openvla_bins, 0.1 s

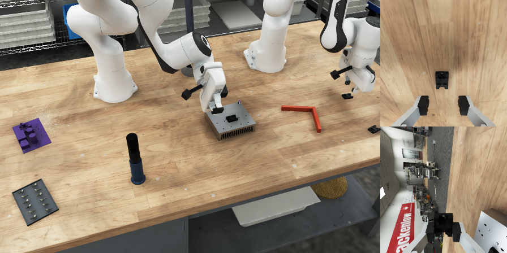R 92 -64 1212, 24 89 -39, -18 44 88, 24. L 663 -168 1453, 0 74 67, -19 -66 72, 44. Camera 917, 0 -74 -68

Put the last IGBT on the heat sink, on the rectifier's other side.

129 128 129 124 105 138 0 128 128 128 128 128 128 140
